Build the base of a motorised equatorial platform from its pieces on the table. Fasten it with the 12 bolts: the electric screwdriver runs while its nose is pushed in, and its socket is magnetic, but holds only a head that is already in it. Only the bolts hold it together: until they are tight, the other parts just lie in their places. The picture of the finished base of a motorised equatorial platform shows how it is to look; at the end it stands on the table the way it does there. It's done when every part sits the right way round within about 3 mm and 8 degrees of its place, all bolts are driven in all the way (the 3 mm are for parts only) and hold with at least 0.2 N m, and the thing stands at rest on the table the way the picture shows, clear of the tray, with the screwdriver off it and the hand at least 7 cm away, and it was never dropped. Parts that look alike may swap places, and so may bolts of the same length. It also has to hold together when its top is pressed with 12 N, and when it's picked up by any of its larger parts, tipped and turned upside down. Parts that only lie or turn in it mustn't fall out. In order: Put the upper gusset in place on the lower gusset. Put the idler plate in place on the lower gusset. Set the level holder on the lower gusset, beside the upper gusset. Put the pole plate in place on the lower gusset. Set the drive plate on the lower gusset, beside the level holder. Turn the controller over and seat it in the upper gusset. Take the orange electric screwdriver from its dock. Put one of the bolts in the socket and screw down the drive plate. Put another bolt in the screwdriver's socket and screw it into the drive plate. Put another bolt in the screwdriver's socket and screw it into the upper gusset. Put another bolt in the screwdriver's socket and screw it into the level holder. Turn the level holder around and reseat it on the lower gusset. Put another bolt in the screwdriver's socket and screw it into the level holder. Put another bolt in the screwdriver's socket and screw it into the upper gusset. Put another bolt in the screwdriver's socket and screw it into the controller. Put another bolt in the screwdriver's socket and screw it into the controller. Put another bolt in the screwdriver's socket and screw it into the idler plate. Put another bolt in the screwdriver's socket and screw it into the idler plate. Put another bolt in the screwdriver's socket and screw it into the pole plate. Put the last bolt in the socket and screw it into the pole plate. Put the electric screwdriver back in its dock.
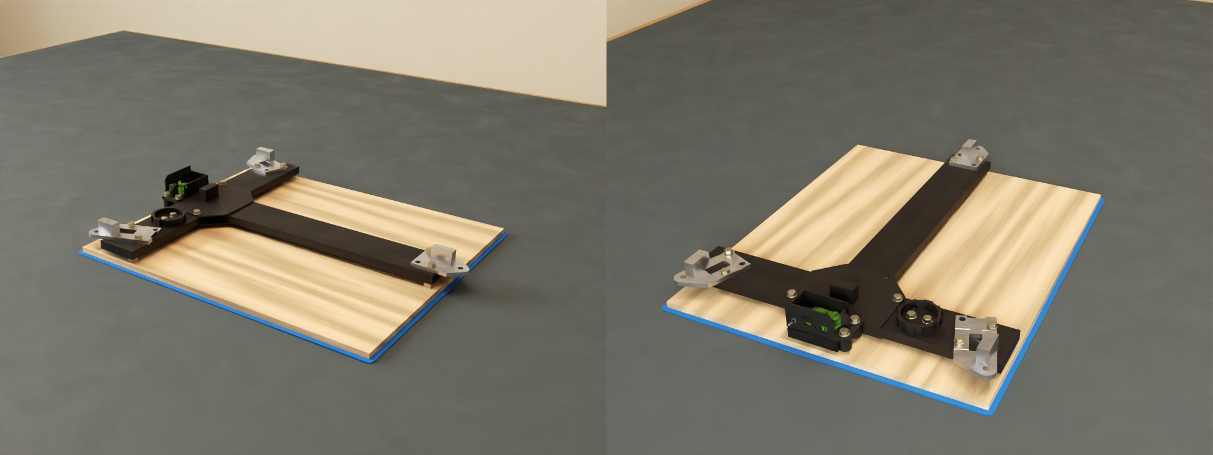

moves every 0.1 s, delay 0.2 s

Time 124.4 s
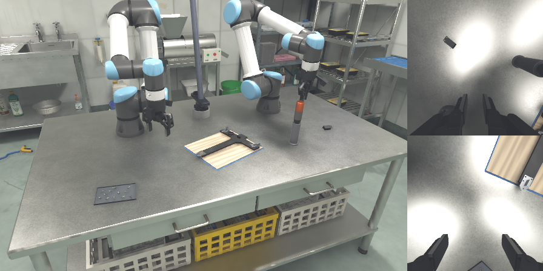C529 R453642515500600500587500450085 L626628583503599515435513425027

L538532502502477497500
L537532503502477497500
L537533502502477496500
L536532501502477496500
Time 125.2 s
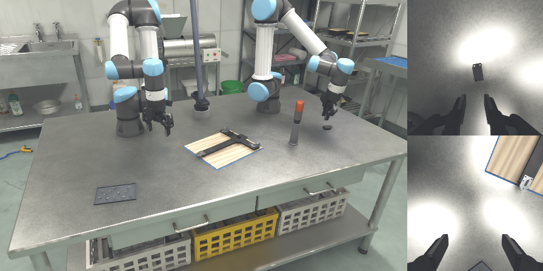C529 R453642515500600500587500450085 L660655585496597522506522403032

hold
hold
L500500500
hold
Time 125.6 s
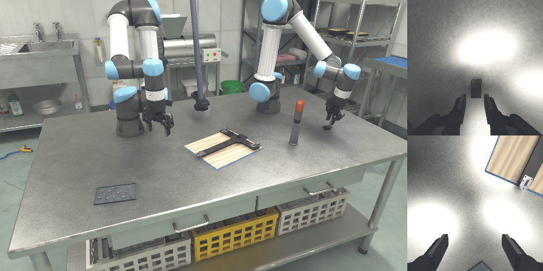C529 R453642515500600500587500450085 L666660585494597522519523405032

hold
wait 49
L500502501
L499507501
L499511502
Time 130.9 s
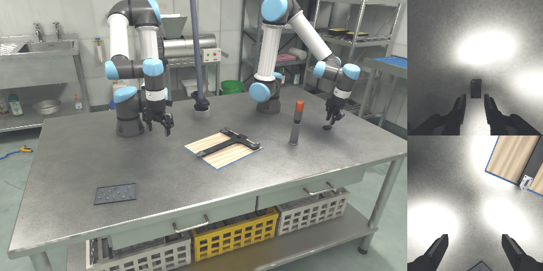C529 R453642515500600500587500450085 L667660585495597522519523404032

L499514502
L499514502
L499511502
L499507502
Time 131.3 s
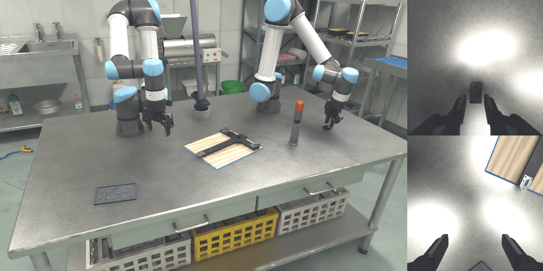C529 R453642515500600500587500450085 L666665586495597522519523404032

L500503501
L500501500501500499468
hold
L500500499500500500500
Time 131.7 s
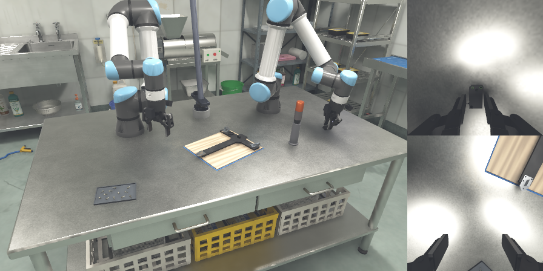C529 R453642515500600500587500450085 L666668587495597522519523404031

hold
L500500500
hold
hold
hold
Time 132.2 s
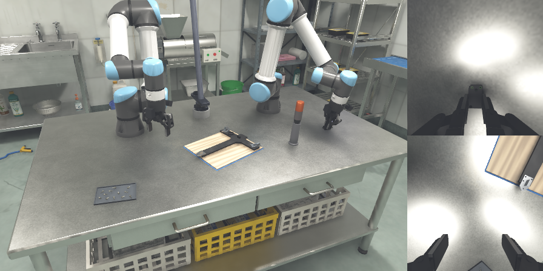C529 R453642515500600500587500450085 L666668587495597523519523405022

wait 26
L501494499
L501486496
L497480488500502504500
L492477479501505509500
L487478471501508515500
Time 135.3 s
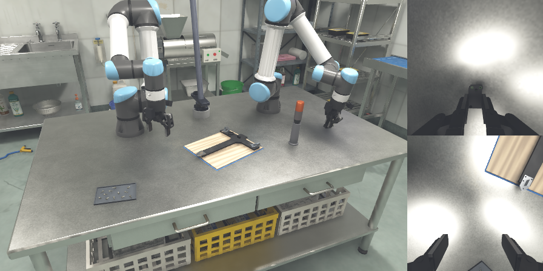C529 R453642515500600500587500450085 L666664585495597522518523404022

L482482465501510520500
L480484461501511522500
L479484459501511523500
L479483459501511523500
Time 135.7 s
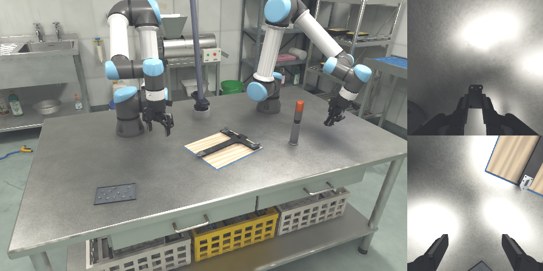C529 R453642515500600500587500450085 L660655572476594526500527404022

L479482460501511523500
L479482459501511523500
R500500500500500500494 L478483458502510523500
R504499501498497499500 L478483458502509523500
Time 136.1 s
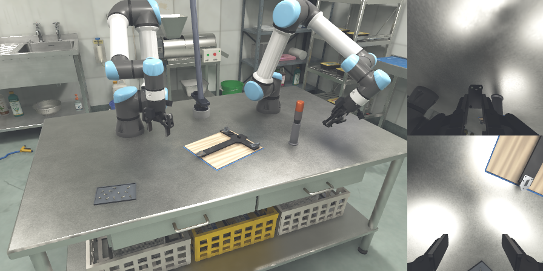C529 R453642515500600500587500450085 L651647554453582534475524406022

R511497502496494498488 L479483458502508523500
R519494503492490497500 L479482460503507523500
R526491504489487495484 L479483463504506523500
R533490507487483493500 L475484466504504523500
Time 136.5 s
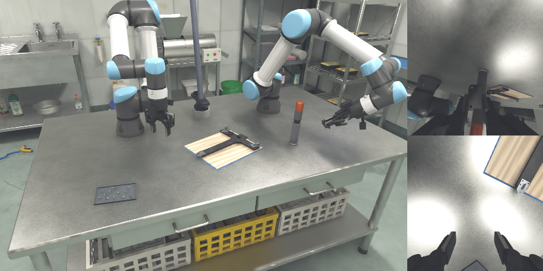C529 R456641515502600496590497456067 L641639535435563543455515412022

R539489509484479492490 L468485469505503524500
R541488510483478492500 L460489478505503523500
R541488510482478492500 L454493489505501521500
R541487509482477492500 L451495496506500519500
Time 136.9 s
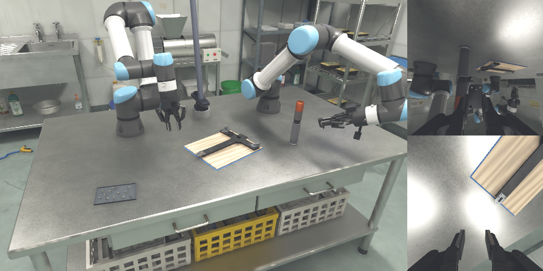C529 R471637518515596477597481484037 L629632521423537551446504416022

R539486508482478492495 L452495498506499517500
R539487508481478491500 L451497499507498515500
R539488509481478491500 L453500499507497513500
R539488510481478492500 L453501498507496512500
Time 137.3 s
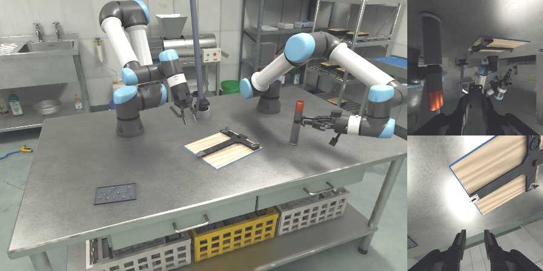C529 R489631522535585460593472523032 L608629519416511554446496416022

R540487511480478492500 L450500498508495512500
R541487510480479492500 L451499499508496512500
R544486509479480491500 L453500501508496511500
R543486509479480491500 L454500503508496511500
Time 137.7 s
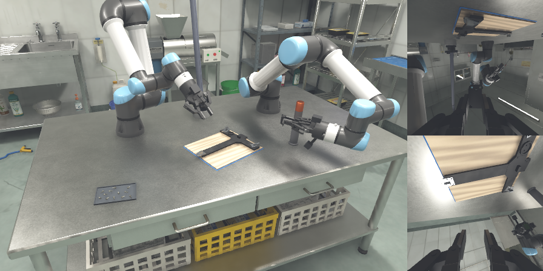C529 R504626526555569453579474555032 L589629519414493550450496413022

R540487510480481491500 L455498502507496510500
R537490507482483492500 L458496503506496509500
R535494502484485493500 L463495504505497507500
R531500499489489495500 L472495505504498504500
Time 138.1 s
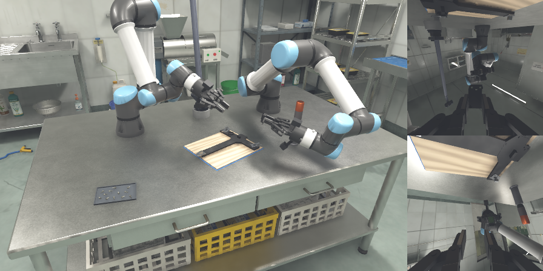C529 R524619530577545455554490583032 L566628520414472543456499410022

R527505496494494496500 L479495506
R522506494 L489496505
R516505493 L496499502
R509503495500499499500
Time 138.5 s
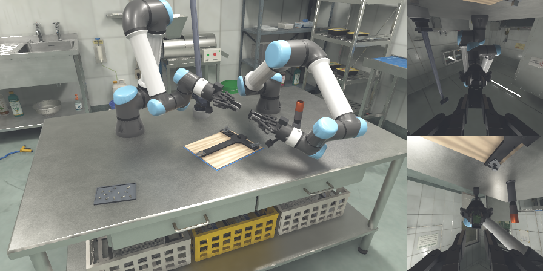C529 R536619530584535460543500590032 L555626522415466539458500409022

L500500500
hold
R500500500
hold
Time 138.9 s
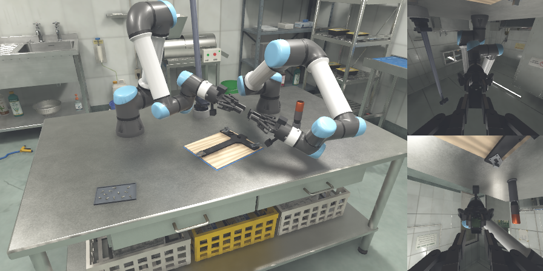C529 R541621528585534461542499591032 L554626523415466539458501409022

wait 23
R501500500
R505502498500499500500
R509504497
R511505496500499499500
R512505495501499499500
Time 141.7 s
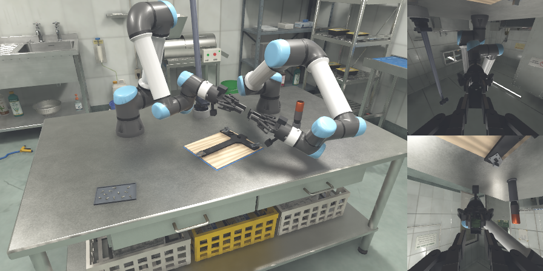C529 R542621527586534461541499591032 L554626523415466539458501409022

R510504495
R507503497500499500500
R504501499
R501501499500500500468
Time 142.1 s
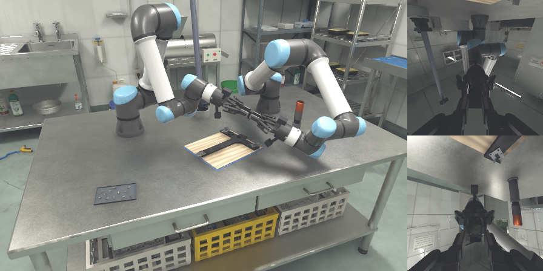C529 R547623525586534463540498591032 L554626523415466539458501409022

hold
R500500500
hold
hold
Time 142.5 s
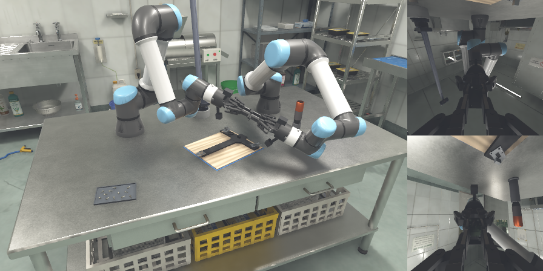C529 R547623525587534463540498592022 L554626523415466539458501409022

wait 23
L500500500500500500514
hold
hold
hold
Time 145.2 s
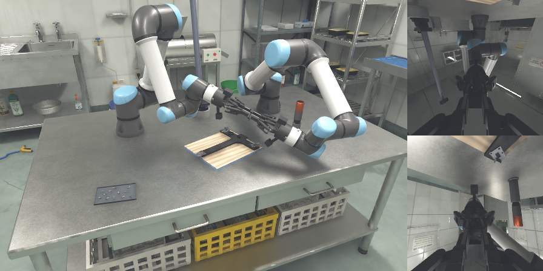C529 R548623525587534463540498592022 L554626523415466539458501409033

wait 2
L502501499
L508503497
R497499501 L516504494499501500504
R490497504500500501500 L524504493496502499500
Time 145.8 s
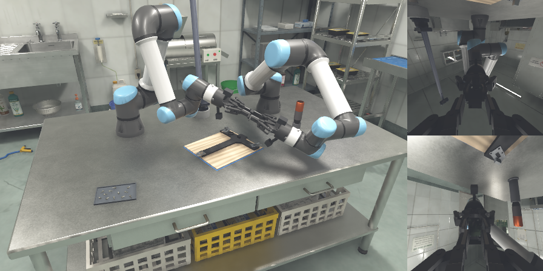C529 R548623525587534463540498592022 L555626522415466539458501409036

R488500506503502505500 L528498498490504496521
R490509507509505512500 L527486507482507492500
R494518508514508518500 L524477515477509490513
R495522509517510522500 L524474518475510489500
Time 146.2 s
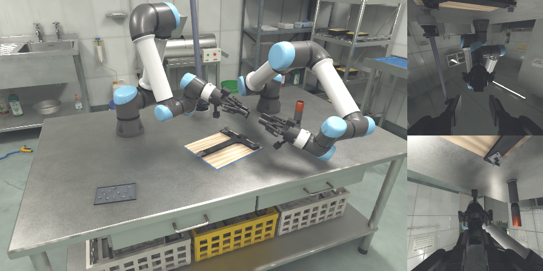C529 R544623527585537463541498591022 L564627520415471545455495411059

R495524508518510525500 L523475519475510488507
R494523507518510525500 L523476519475510486500
R494523507518510525500 L524475518475509484503
R495523507518510525500 L523474517476509483500
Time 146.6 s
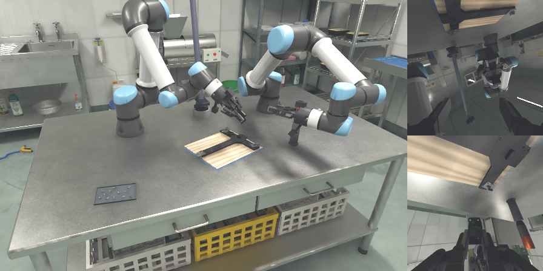C529 R542633530565568465554491584022 L575617527421503561441473424082

R495523509518510525500 L522475516477508482500
R495523510518510524500 L522475515477507481500
R495524509516509522500 L522477514477506480500
R494526507514508519500 L522483514477505479500
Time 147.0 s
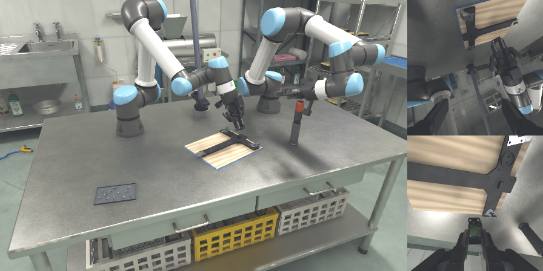C529 R540643533530593480570493571022 L586606534434543561425466444085

R495525505510505513500 L522492515478504479500
R498521502506502506500 L523501514478503478500
R500514500 L522511513478501478500
R500506499500500500500 L521519514478499478500
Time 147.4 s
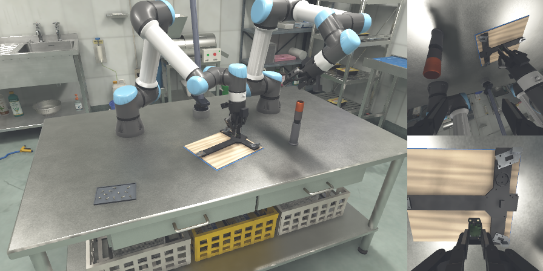C529 R537654536501600498578500562022 L596598541456578545412474460085

L520524513480499479500
L518523512482499481500
L514518509485499485500
L510511507489499489500
